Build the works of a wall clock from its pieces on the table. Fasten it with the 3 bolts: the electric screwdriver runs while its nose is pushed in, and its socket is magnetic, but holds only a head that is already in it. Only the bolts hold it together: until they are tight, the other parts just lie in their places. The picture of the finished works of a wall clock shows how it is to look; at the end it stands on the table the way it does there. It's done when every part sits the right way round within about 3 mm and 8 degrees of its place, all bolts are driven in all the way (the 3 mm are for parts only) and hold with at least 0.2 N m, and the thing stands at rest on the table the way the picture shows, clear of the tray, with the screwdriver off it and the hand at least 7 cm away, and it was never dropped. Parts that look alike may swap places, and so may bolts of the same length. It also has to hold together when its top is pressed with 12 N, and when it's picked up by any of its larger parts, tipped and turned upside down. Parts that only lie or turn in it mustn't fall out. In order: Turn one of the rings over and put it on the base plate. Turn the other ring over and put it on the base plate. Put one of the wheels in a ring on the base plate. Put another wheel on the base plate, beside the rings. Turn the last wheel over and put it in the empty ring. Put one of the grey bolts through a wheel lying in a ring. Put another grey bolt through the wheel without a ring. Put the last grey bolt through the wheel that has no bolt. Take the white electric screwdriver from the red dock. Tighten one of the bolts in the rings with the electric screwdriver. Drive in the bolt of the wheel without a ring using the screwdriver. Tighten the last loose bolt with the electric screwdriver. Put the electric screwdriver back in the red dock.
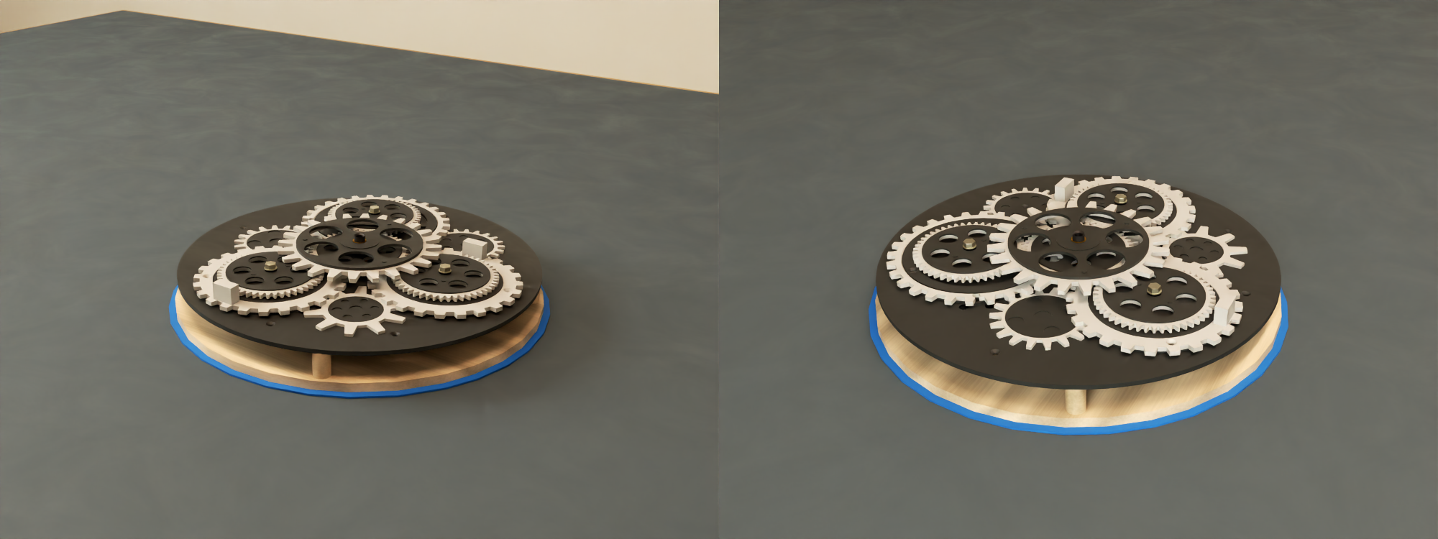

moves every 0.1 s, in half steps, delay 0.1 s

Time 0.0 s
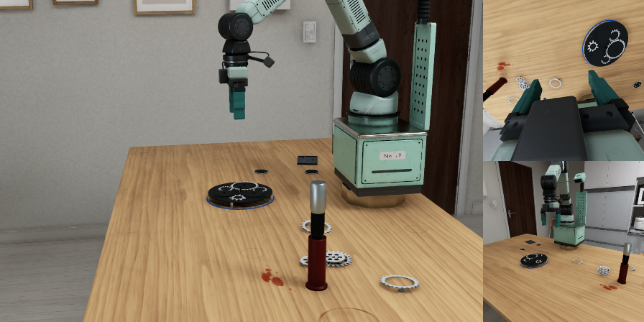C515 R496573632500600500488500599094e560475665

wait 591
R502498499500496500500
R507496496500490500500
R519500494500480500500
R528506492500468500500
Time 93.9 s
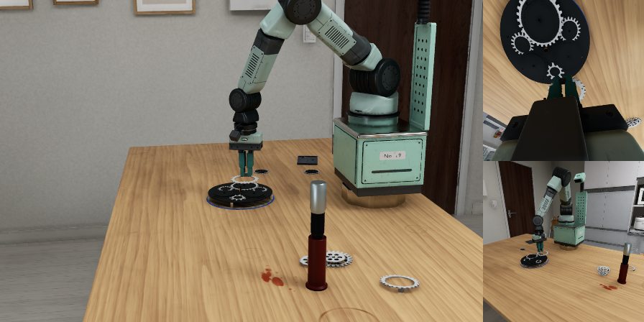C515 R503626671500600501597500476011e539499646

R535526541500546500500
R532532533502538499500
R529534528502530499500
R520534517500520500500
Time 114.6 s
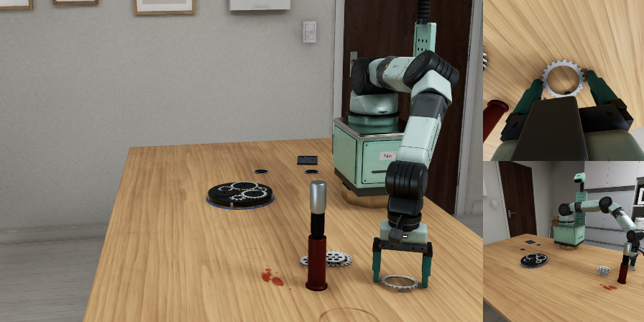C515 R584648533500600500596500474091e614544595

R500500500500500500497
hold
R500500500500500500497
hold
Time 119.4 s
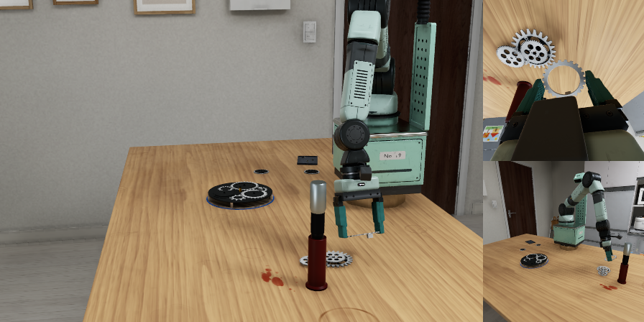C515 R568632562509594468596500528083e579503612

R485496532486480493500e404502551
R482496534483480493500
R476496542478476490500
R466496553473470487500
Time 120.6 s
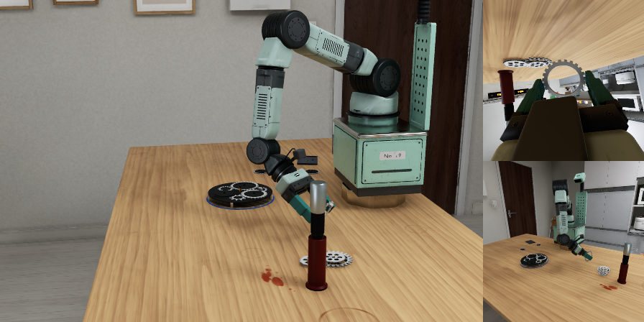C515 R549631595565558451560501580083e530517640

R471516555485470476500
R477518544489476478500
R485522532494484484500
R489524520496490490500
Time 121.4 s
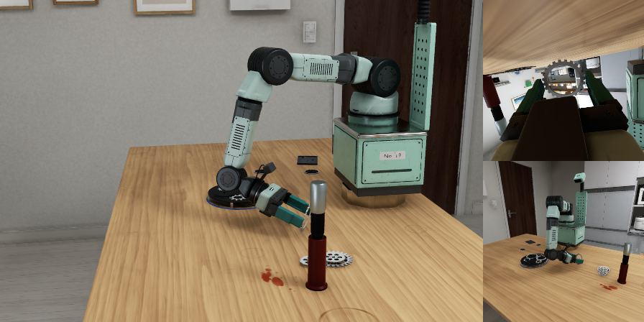C515 R542638608585537464539500592083e520541644

hold
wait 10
R500502500
R500504500
R500504500
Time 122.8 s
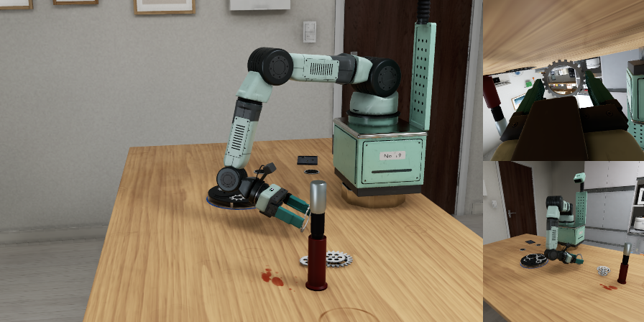C515 R542639608585537463540500592083e520541644

R500504500
R498502501
R494500502
R491500502
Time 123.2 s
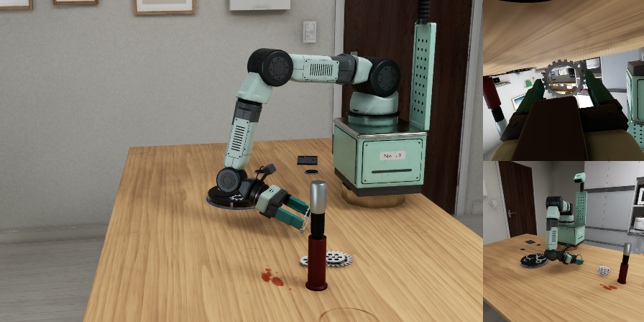C515 R542639608585537463540500592083e520542644

R490502504500498500500
R491502505
R491502505
R490502504
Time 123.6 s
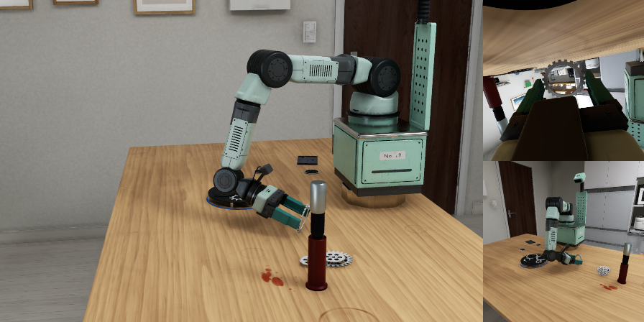C515 R540639609586537464539500592083e519543645

R488502505
R488502505
R488504505
R490504504
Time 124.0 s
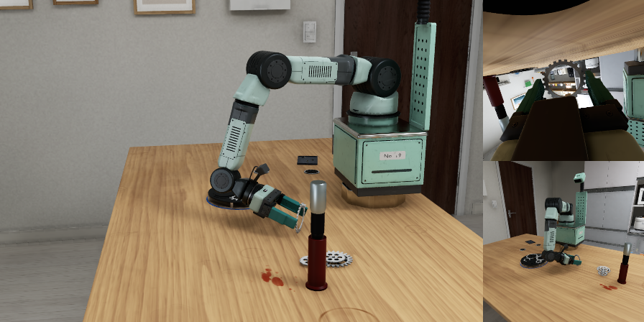C515 R538639610586537464539500592083e519544646

R490504504
R491506505
hold
R498504501
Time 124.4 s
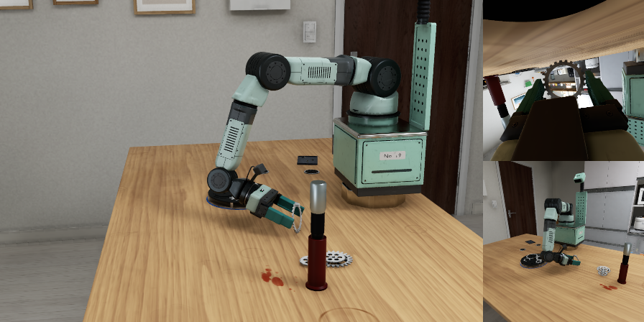C515 R536640611586537464539500592083e518545647

hold
hold
Re483502544
hold
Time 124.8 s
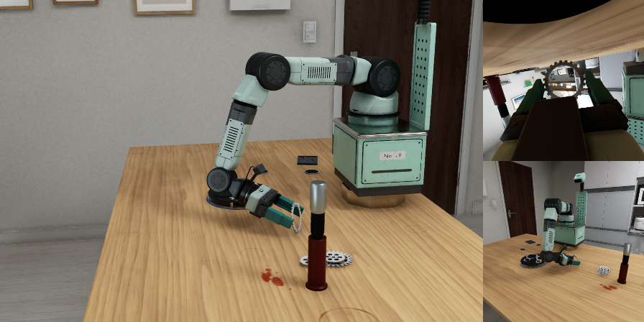C515 R536640611586537464539500592083e518545647

R498500501
R498500501
R496500501
R496502501
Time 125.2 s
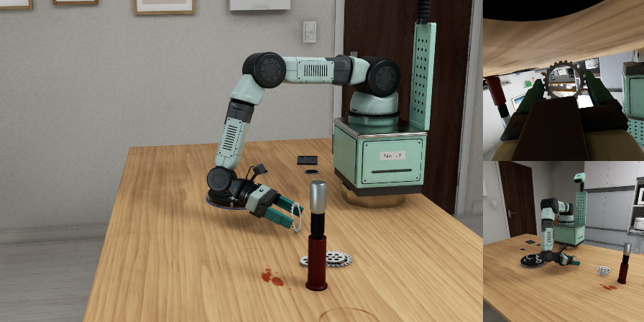C515 R535640611586537464539500592083e516545652

R496502501
R497502503
R497502503
R497502503
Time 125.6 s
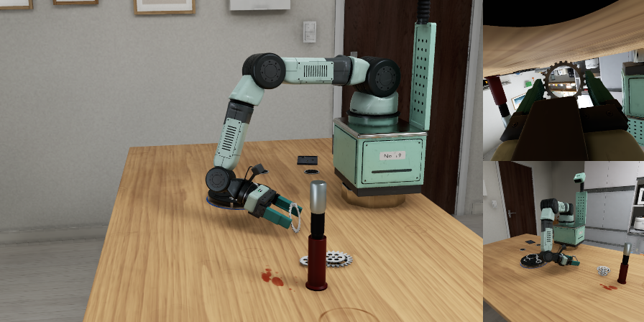C515 R535640612586537464539500592083e516545653

R497504503
R497502503500500500500
R497502503
R496502501
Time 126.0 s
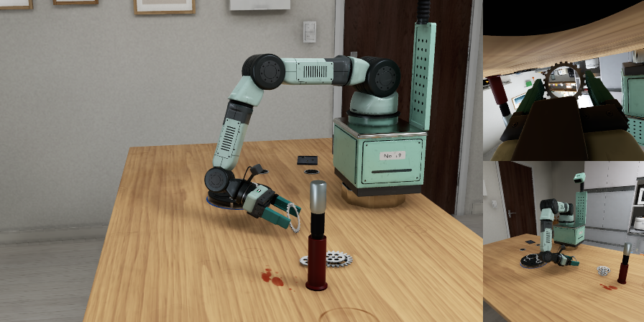C515 R534640612586537464539500592083e515546653

R497502500
hold
hold
hold
Re493502522
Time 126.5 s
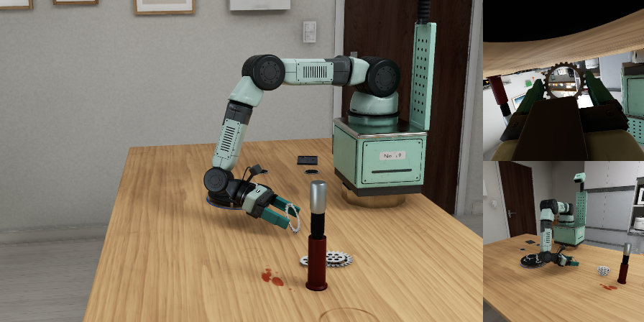C515 R533640612586537464539500592083e515546653

hold
R498502501502500506500
R494504502505500515500
R490504504508500522500
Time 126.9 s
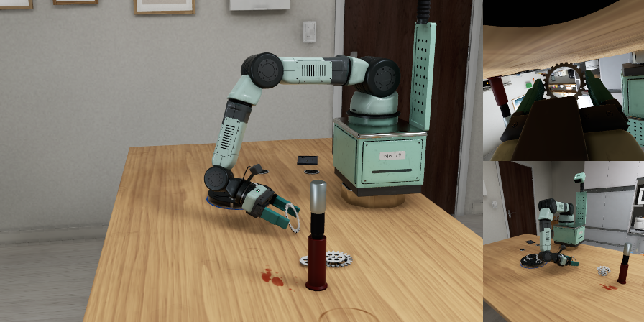C515 R533640612585540465539500592083e514546656

R488506505512500529500
R487506506515500532500
R487508506515500532500
R487508506513500531500
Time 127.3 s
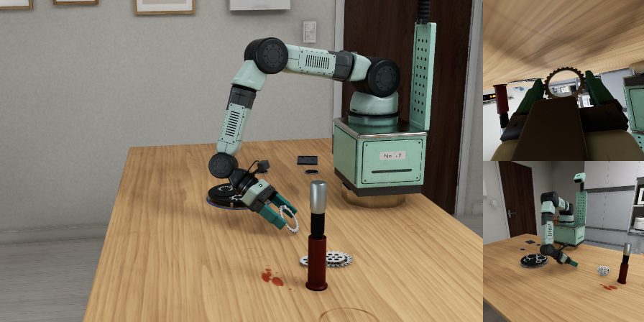C515 R530642613574560469539500592083e517535653

R488506505513500531500
R488508505515500532500
R490510504515500532500
R490510504513500531500
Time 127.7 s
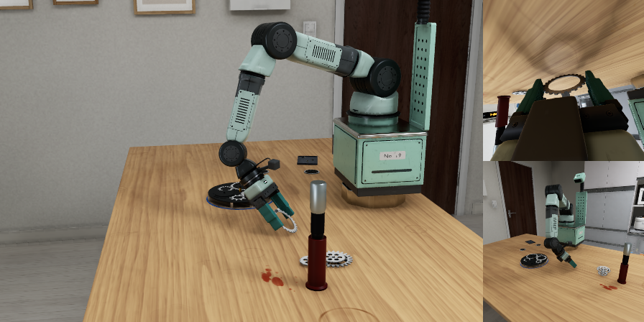C515 R528644614557579476539500592083e522524648

R491508502513500531500
R493508504515500532500
R493510504515500532500
R495512504515500532500
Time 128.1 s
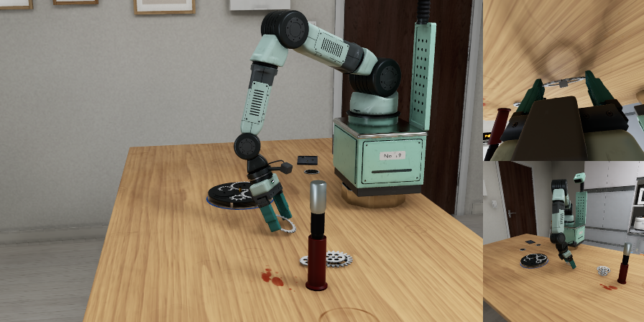C515 R526646615536592485539500592083e529517642

R497512503513500531500
R498510501512500529500
R498510501511500528500
R498508501510500523500
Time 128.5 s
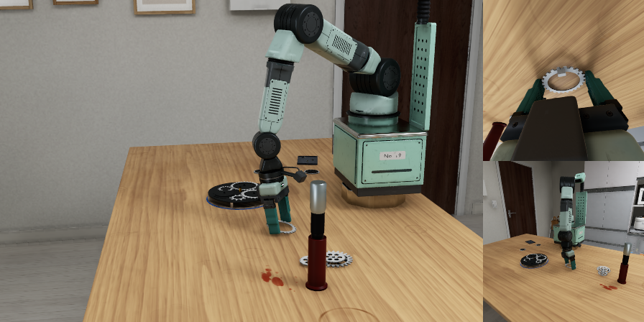C515 R525648616514599494539500592083e538513633

R500506500510500518500
R500504500506500513500
R500502500505500509500
hold
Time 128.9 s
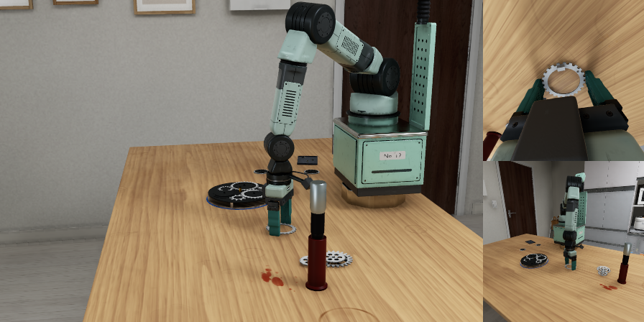C515 R525649616501600499539500592083e545512626

hold
hold
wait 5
R500500500498500501511
hold
